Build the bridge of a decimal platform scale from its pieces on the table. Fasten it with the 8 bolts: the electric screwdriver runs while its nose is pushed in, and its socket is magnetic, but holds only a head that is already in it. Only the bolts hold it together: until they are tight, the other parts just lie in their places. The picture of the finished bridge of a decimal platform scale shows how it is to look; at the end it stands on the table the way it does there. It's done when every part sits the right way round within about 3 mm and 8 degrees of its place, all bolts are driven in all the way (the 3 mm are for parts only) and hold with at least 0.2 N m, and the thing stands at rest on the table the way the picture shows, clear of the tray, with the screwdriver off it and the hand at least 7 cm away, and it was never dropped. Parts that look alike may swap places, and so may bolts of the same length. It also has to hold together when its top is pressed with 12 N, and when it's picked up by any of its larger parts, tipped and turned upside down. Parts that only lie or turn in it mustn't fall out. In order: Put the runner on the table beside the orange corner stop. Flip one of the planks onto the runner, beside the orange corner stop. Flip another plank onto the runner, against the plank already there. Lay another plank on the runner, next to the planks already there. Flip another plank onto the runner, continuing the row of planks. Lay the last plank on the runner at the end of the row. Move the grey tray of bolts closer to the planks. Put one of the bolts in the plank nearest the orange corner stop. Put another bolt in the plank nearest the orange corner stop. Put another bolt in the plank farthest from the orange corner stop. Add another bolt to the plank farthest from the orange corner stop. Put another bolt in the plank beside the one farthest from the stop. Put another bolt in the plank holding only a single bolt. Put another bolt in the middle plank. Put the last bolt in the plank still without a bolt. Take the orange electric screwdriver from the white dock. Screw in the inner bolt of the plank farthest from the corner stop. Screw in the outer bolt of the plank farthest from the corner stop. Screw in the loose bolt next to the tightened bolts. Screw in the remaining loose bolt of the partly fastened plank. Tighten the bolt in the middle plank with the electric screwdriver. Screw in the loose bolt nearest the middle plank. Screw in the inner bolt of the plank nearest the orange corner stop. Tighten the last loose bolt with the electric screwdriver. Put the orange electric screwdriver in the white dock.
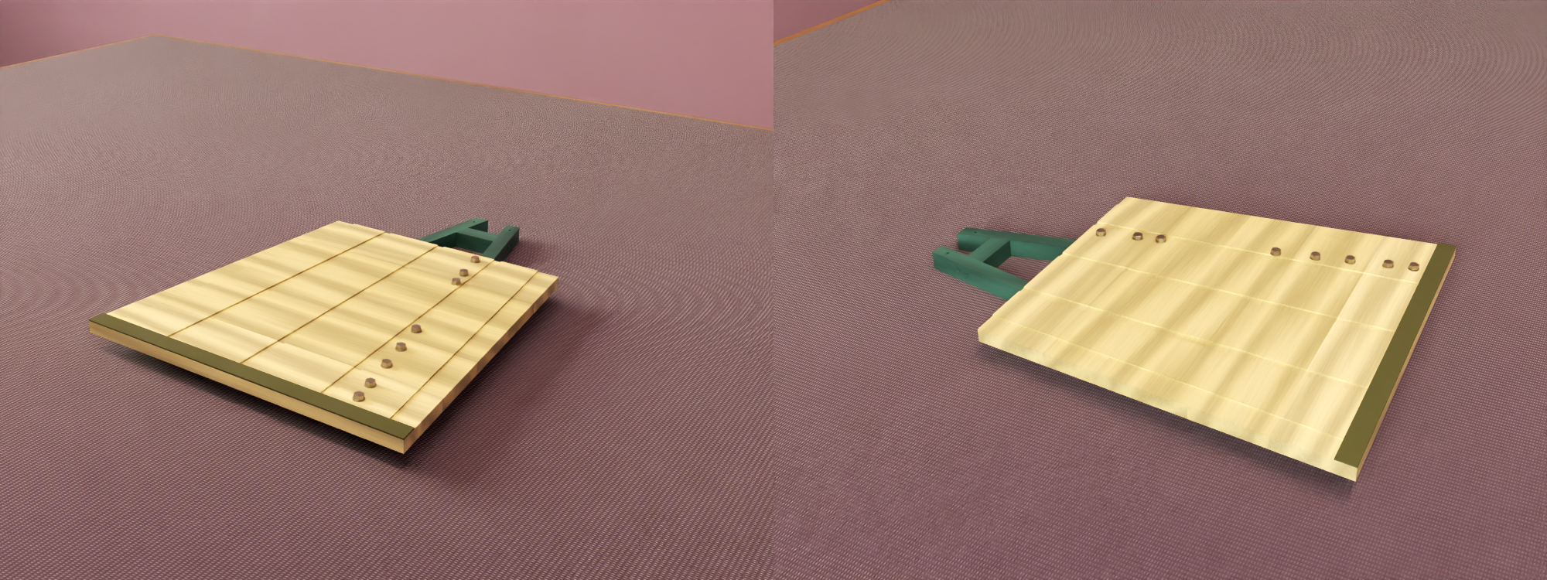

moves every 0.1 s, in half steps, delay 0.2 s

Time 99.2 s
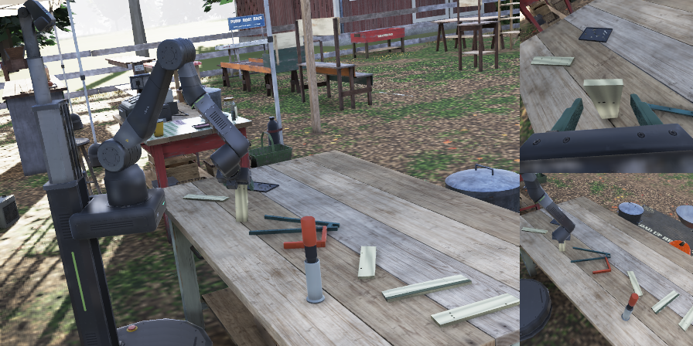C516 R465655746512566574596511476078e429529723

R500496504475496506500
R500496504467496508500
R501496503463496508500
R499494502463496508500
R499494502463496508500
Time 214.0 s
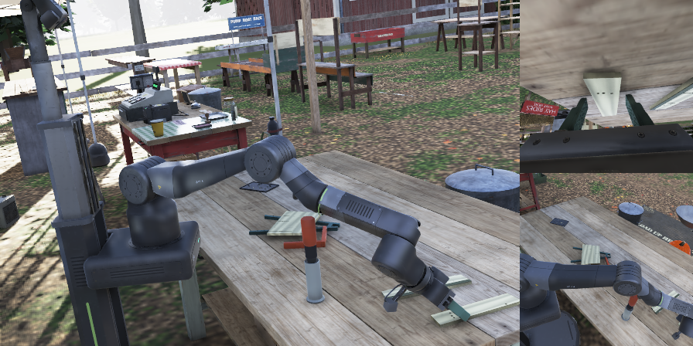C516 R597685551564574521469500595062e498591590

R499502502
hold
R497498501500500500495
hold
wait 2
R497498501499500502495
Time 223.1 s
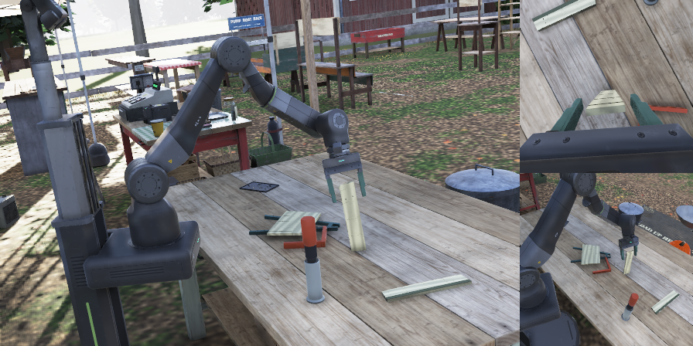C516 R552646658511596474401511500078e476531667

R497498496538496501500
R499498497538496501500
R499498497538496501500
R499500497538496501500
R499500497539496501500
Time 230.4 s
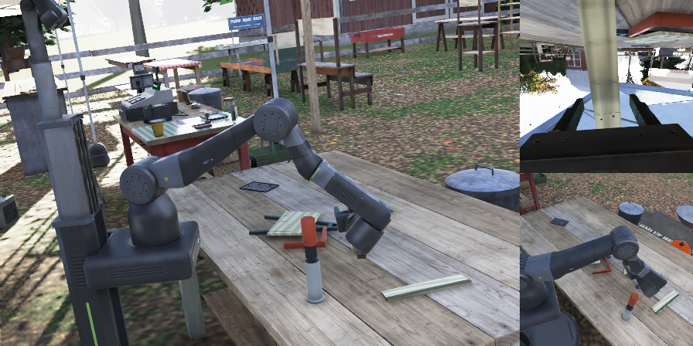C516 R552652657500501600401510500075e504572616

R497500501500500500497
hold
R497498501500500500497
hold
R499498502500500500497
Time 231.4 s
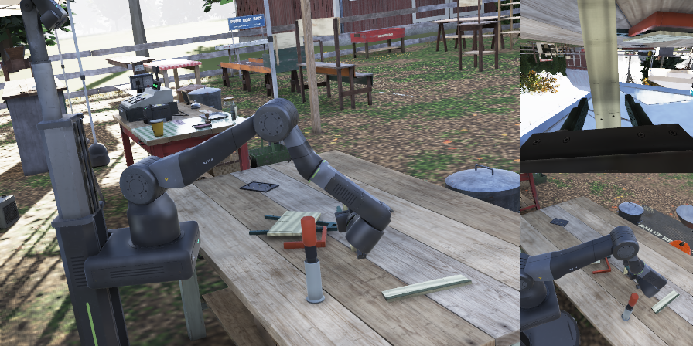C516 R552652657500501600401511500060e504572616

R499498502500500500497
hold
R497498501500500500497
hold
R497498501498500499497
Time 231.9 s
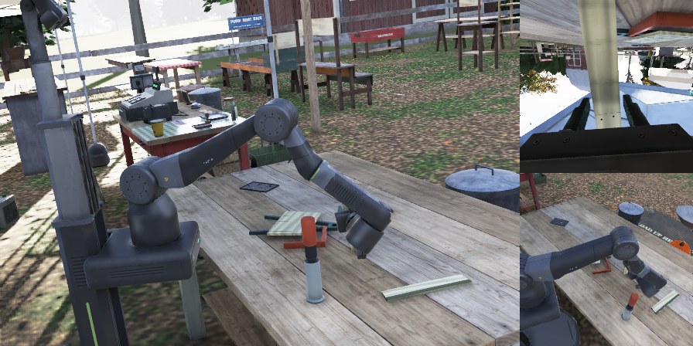C516 R552652657500501600401510500051e504572616

hold
R499498502500500500497
hold
R499500502500500500497
hold
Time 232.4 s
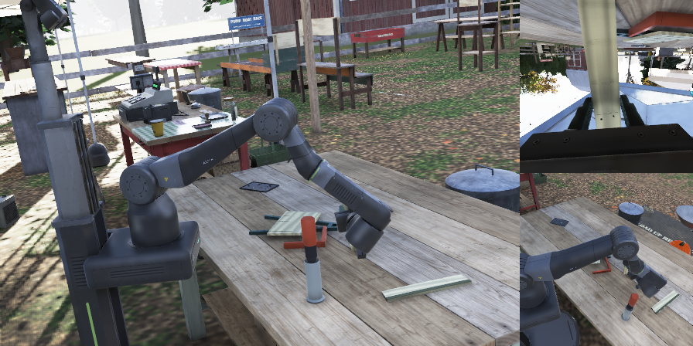C516 R552652657500501600401510500045e504572616

R497500501500500500497
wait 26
R497492501498498499500
R494468504497496501500
R488452510496492500500
R476460517487482500500
R468480524480474499500
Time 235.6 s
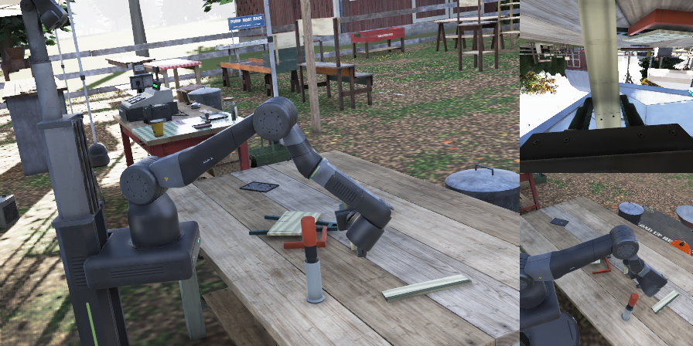C516 R552650657499502600401510499044e503570617

R464494527479470498500
R464500527479468498500
R465500525479468497500
R464502525481468497500
R464504525482468496500
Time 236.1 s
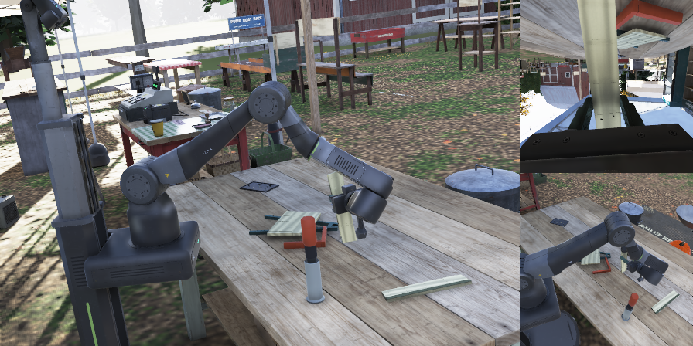C516 R544645663476518595404508474044e501561626

R464504525481468493500
R464502525482468491500
R464502523482468491500
R465502521482466491500
R465502521485466490500
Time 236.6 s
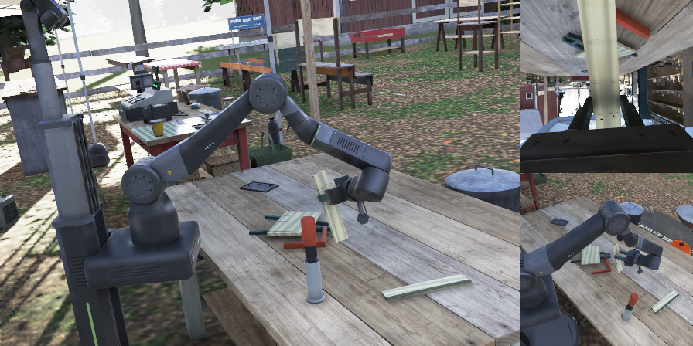C516 R535646670451535580416506446044e500557638

R467502522487468489500
R467502522486468489500
R467502522486468487500
R468504520488466488500
R471506519489466486500
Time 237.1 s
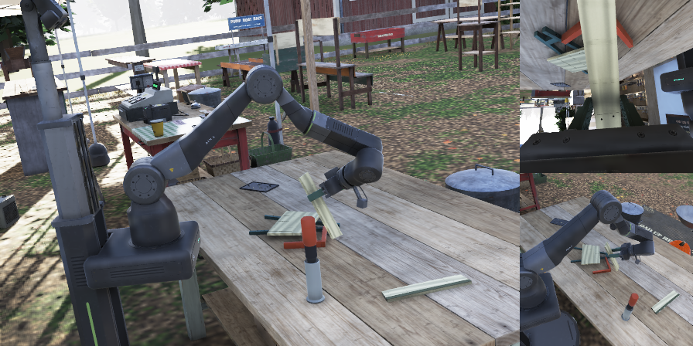C516 R527647676434551556437503423044e497552651

R472508522492468485500
R470508521492468485500
R471508519492466485500
R472506520494466484500
R472508522495468482500
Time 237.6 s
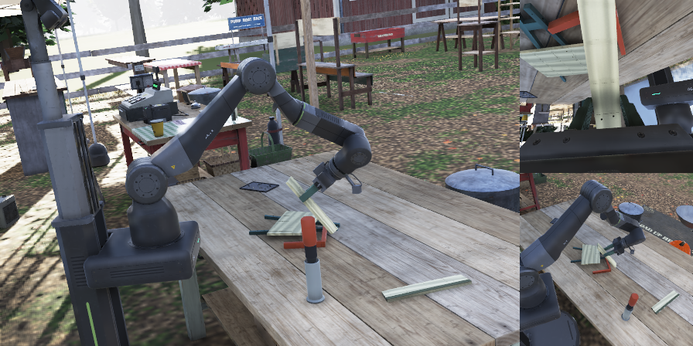C516 R519649682429564529464501407044e492547664

R472510520497468483500
R472512520497466483500
R474514521500466482500
R476512522500468482500
R474514521502468483500
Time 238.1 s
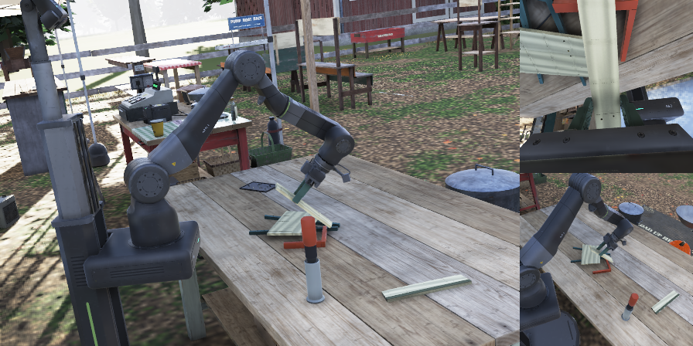C516 R512652688435576504494500400044e484542676

R476516522503468481500
R476518522505468480500
R476520522506466483500
R475518523506466483500
R476520526507468481500
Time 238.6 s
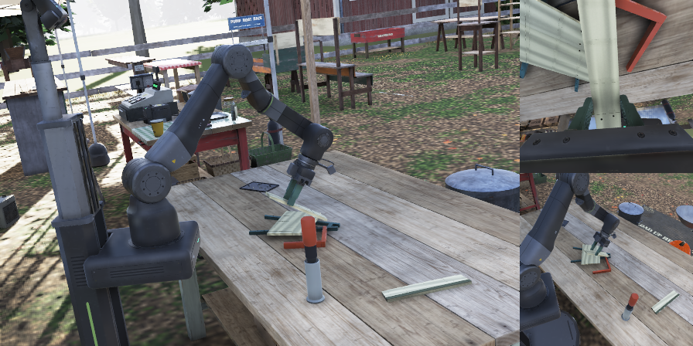C516 R505657694450586488525501403044e475537685

R477520524509468482500
R477520524510468485500
R476518526511468486500
R476518526512466484500
R476518526512466484500
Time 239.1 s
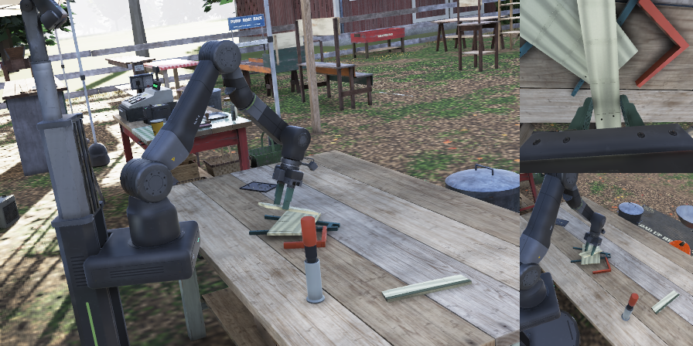C516 R499663701469593481554501416044e466533692

R475518528513468486500
R475520528514468489500
R475520528514468489500
R475518528517468488500
R474518530516468490500
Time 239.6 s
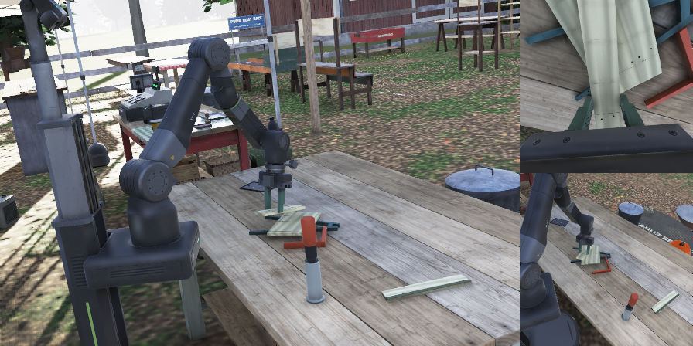C516 R493668709487598486577501436044e458531697

R474522530515468492500
R476528526515472492500
R483536516512482495500
R492536507507490499500
R497522501
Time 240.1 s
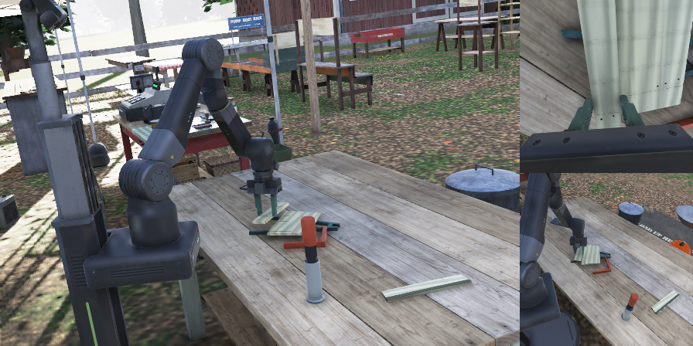C516 R487675718499600498592500462044e453532702

hold
hold
hold
hold
hold
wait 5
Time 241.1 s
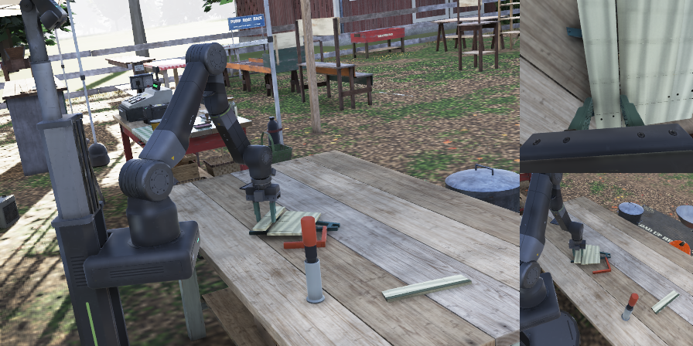C516 R486680719500600500594500466044e455535705

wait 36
R499504497498500495500
R501510498496500489500
R501512498495500487500
R499510497496500489500
R499506497
R503502499
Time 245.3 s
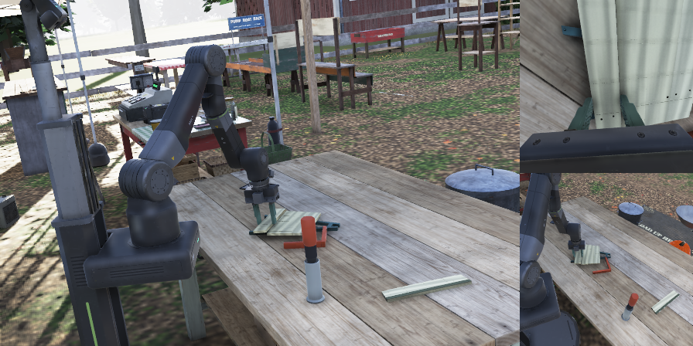C516 R486682718507600497594493466044e454537708

R504502497501500498500
R502504496
R501502498
hold
hold
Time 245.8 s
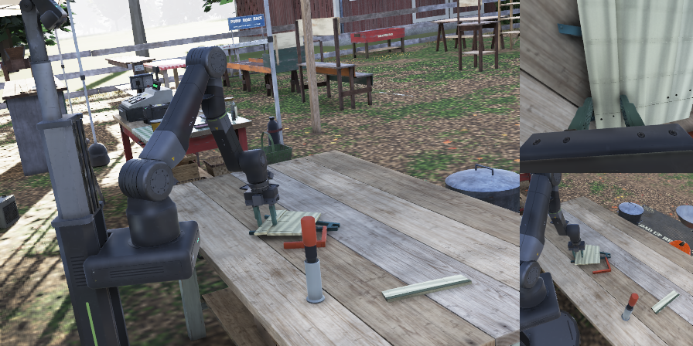C516 R487683718509600497594491466044e454538709

hold
hold
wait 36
R498500499500500500509
hold
hold
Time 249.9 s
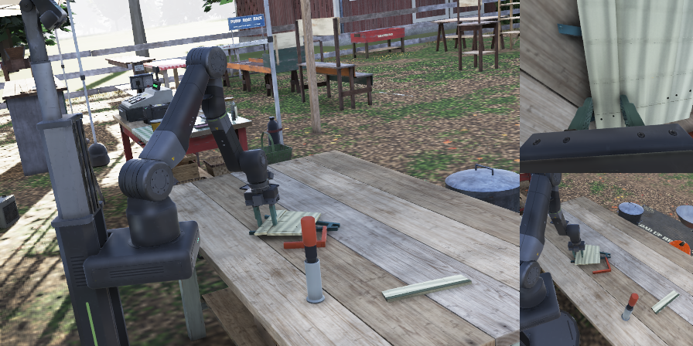C516 R487684718508600497594491466044e454538709

hold
hold
hold
hold
hold
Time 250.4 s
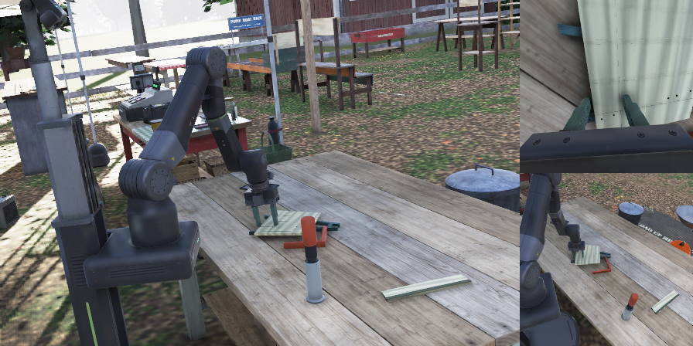C516 R487684718508600497594491466053e454538709

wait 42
R503484495500502500500
R507460486
R522454464502508501500
R542468436502514501509
R558484417502518501500
R564490411502518501500
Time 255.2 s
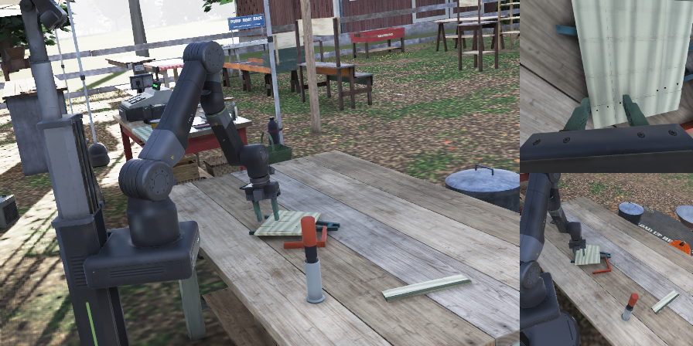C516 R489677715508600497593491463053e454533704

R564494411502520501500
R564496411502520501500
R564496411501520503500
R563496408501518503500
R563496408502518501500
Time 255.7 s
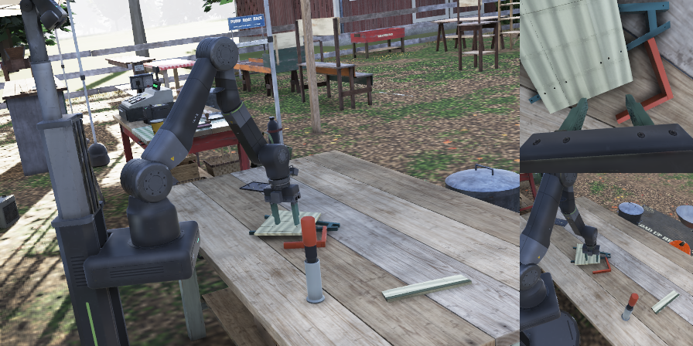C516 R506675692506600498585494447062e467531687

R563494408502520501500
R564492409500520500500
R564492411500520500500
R564492411500520500500
R564492409501520503500
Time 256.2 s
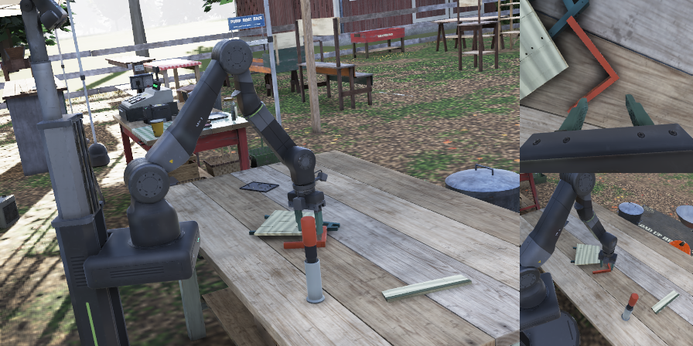C516 R523674667504600499574497433062e478533670

R564492409501520503500
R564494411500518500500
R561496412500518500500
R561494412499520502500
R560494409499520502500
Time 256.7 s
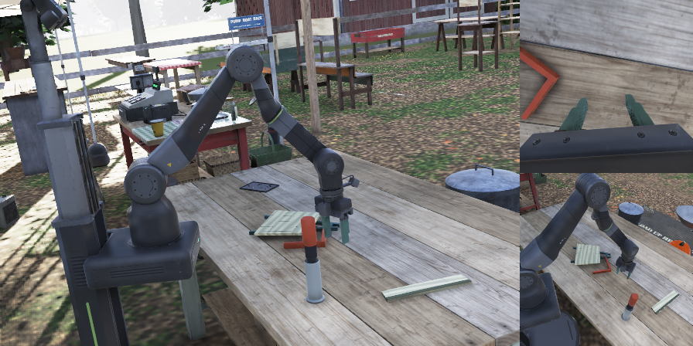C516 R541672642502600500560499420062e487538653

R560494409500520500500
R559494411500520500500
R557494410500518500500
R557494410500518500500
R560492409500520500500
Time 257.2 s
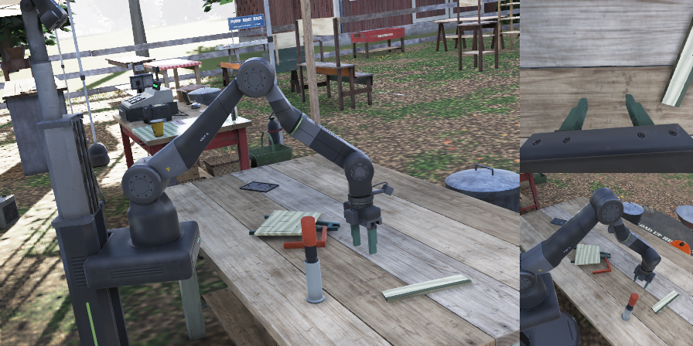C516 R557671618500600500544500410062e494547639

R559492411500520500500
R556492412500518500500
R548494425498516499500
R536496444498512499500
R519498469
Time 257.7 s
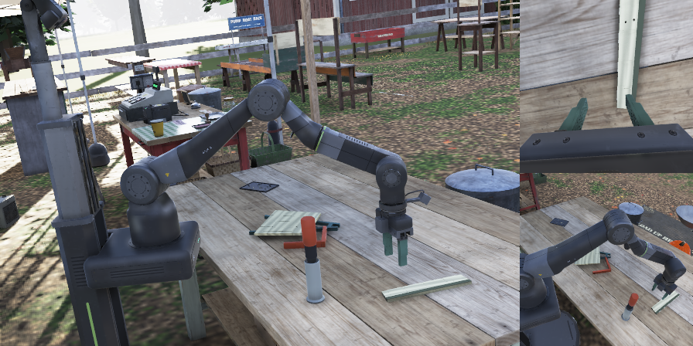C516 R573669593499600501528501404062e501562625

R506498487499502497500
R500496500499502497500
hold
R499498502500500500500
hold
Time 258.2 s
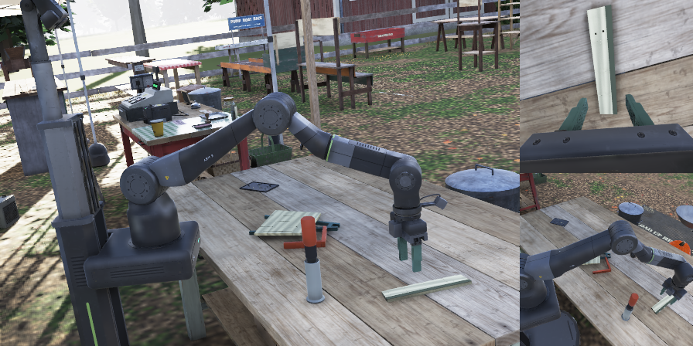C516 R579669585500600500522500402062e503569620

hold
hold
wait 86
R499518502
R499544502
R498560499
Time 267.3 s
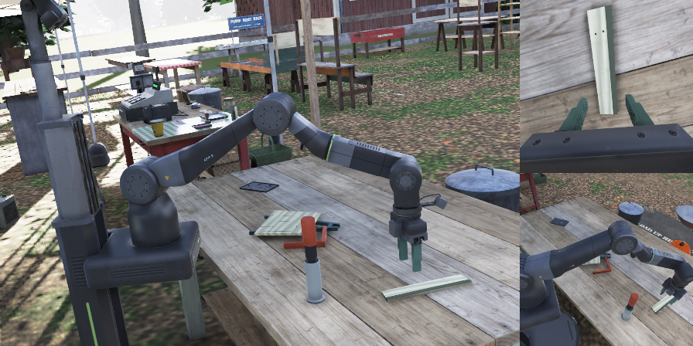C516 R579669585500600501522500402062e503569620

R498562499
R497548501
R498530504
R499518502
R497514501
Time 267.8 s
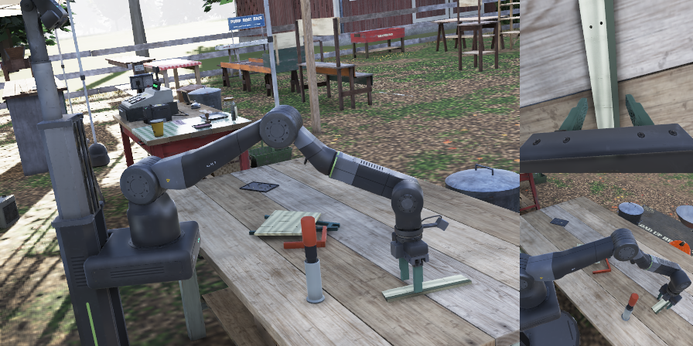C516 R579684584500600501522501402062e506577619

R497508501
hold
R499500502
R499498502500500500497
hold
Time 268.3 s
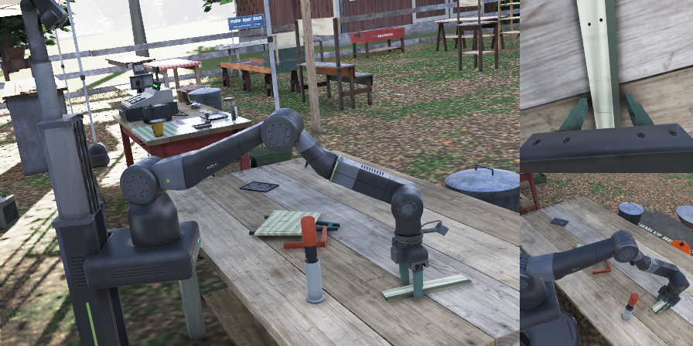C516 R579687584500600501522500402062e507580619

R497498501
hold
hold
R499498502500500500497
hold
R497498501500500500497
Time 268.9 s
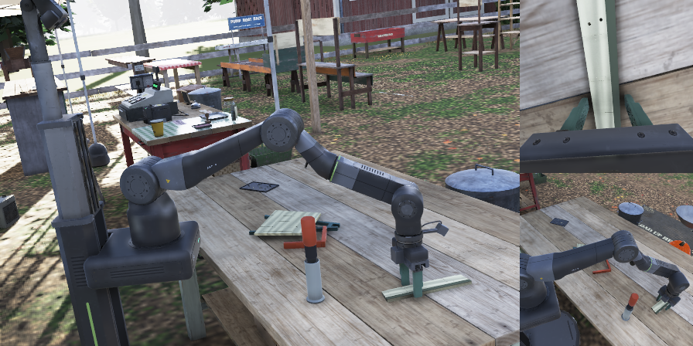C516 R579687584500600501522501402059e507580619

hold
R497498501500500500497
R499498502
R499498502498500499497
hold
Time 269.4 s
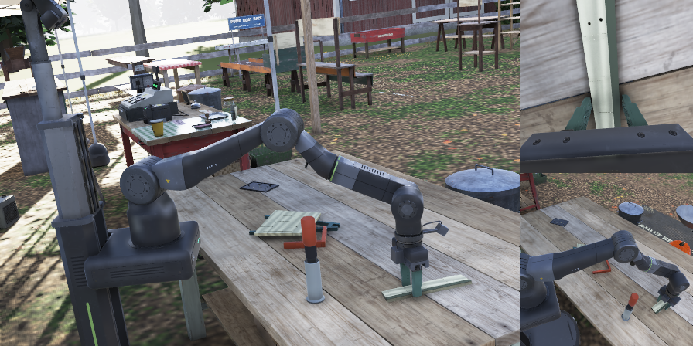C516 R579687584500600501522501402050e507580619

R497496501500500500497
R497498501
R499498502500500500497
R499498502
hold
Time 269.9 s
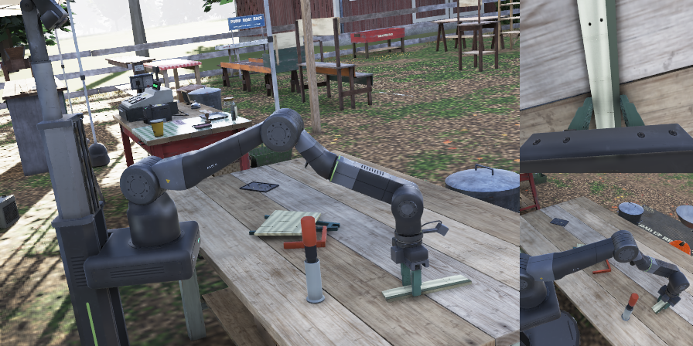C516 R579687584500600500522500402045e507580619

hold
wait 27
R496486503
R495462506500504500500
R489448514500512500500
R475450528500522500500
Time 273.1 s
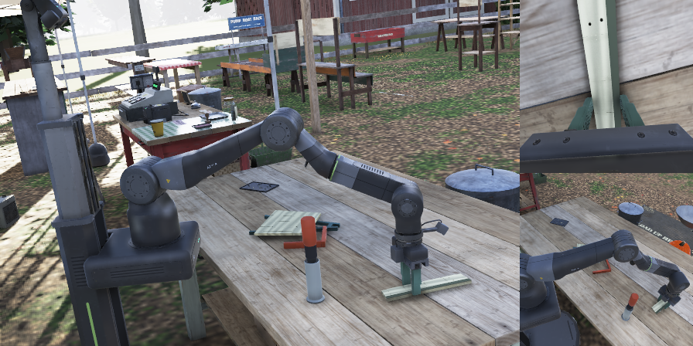C516 R579685585500600500522500402044e507579619

R466464541500532500500
R462476546500536500500
R460482545500538500500
R462484546500538500500
R461484548500536500500
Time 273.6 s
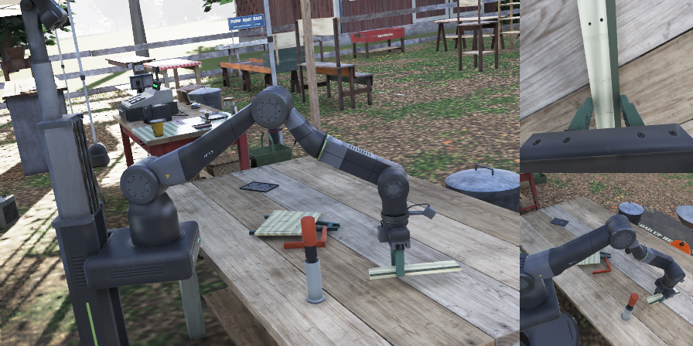C516 R571675594500600500496500400044e503565624

R461484548500536500500
R459482547500538500500
R460482545500538500500
R462484546500536500500
R461486543500536500500
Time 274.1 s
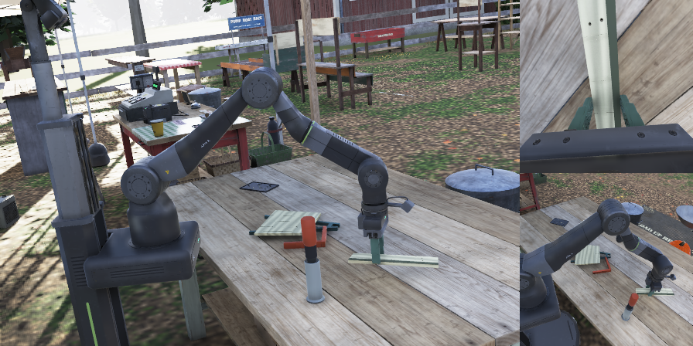C516 R561671606500600500461500408044e497553631

R460486545500536500500
R462484546500538500500
R466486541500534500500
R472488531500526500500
R481492520500516500500
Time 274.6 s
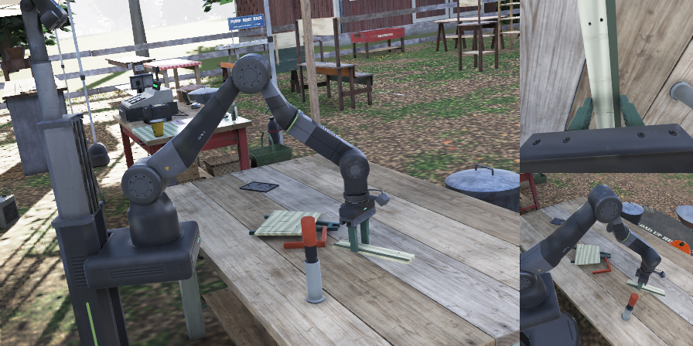C516 R551668619500600500432500427044e491543638

R491496509
R496498503
hold
hold
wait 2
B499501500
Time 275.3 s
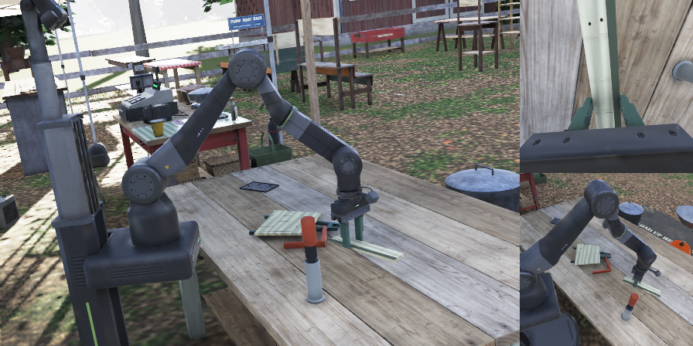C516 R548667622500600500425500434044e488540641

B497507500
B493517500
B489527500
B485536500
B481544500
B478551500
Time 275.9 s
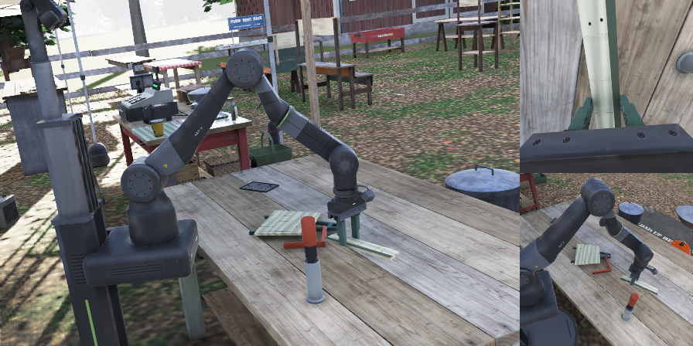C516 R545667628500600500425500434044e486540648

B476556500
B475559500
B474561500
B473562500
B474561500
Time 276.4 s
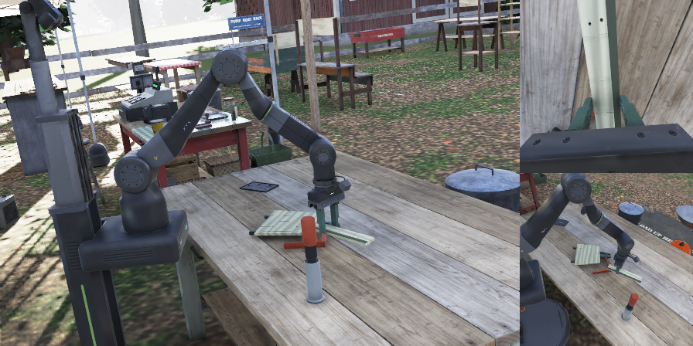C516 R533667656500600500425500434044e473540675

B475558501
B477553501
B480547500
B483540500
B487532500
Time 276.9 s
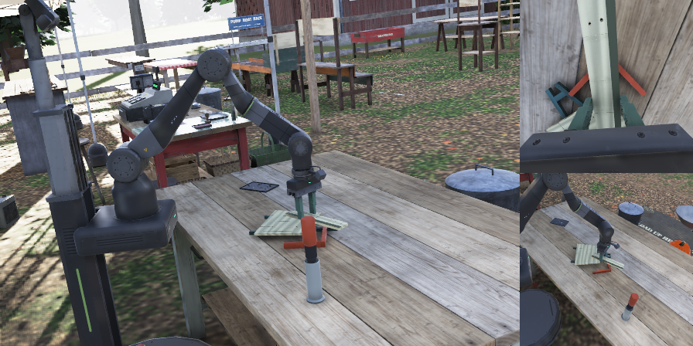C516 R519667689500600500425500434044e459540707

B491522500
B495512500
hold
hold
hold
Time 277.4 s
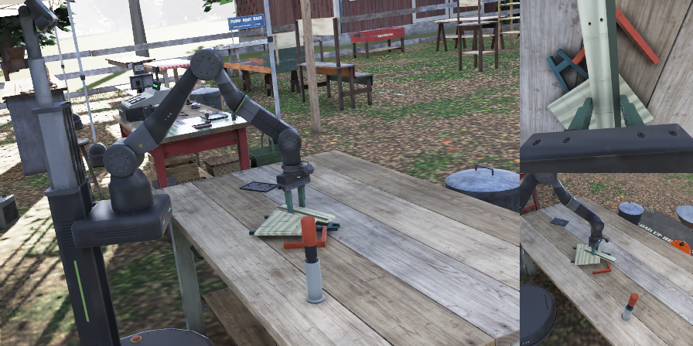C516 R513667704500600500425500434044e453540722

hold
hold
hold
hold
hold
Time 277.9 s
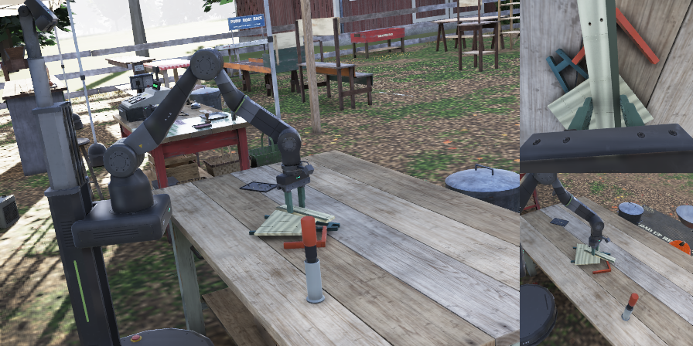C516 R513667703500600500425500434044e453540722

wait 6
R492500507500506500500
R481502520500516500500
R471502532500526500500
R465504541500532500500
R463506544500534500500
R460508545500536500500
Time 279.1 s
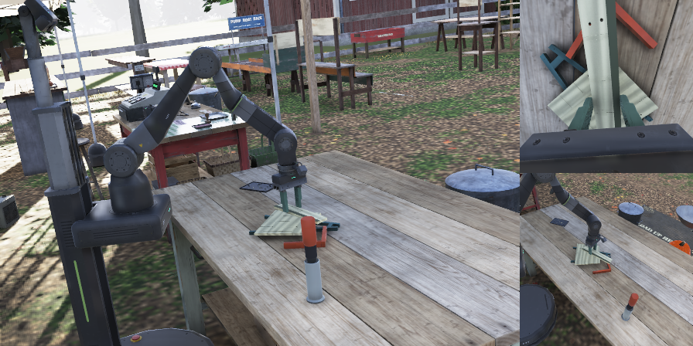C516 R508668708500600500417500445044e452538725

R460506545500536500500
R460506545500536500500
R461508543500536500500
R463508544500536500500
R463506544500536500500
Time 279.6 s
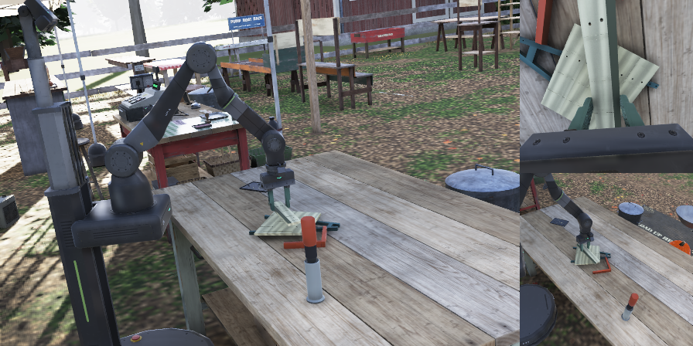C516 R498670721500600500403500476044e448535732

R461506543500536500500
R461506543500534500500
R461508543500534500500
R461510543501536498500
R462512542501534498500
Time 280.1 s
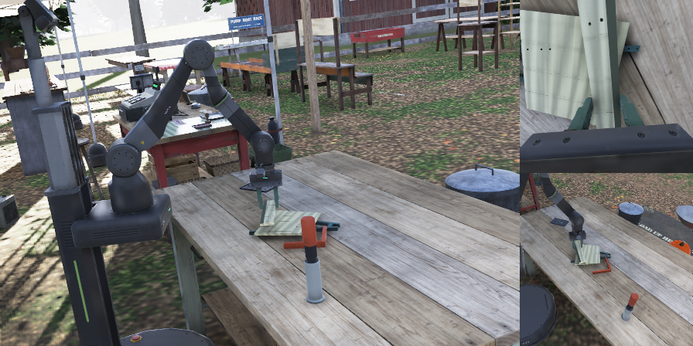C516 R488672733500600500400500509044e445533740

R470520534500528500500
R483532521500516500500
R494530508500506500500
R496514500
hold
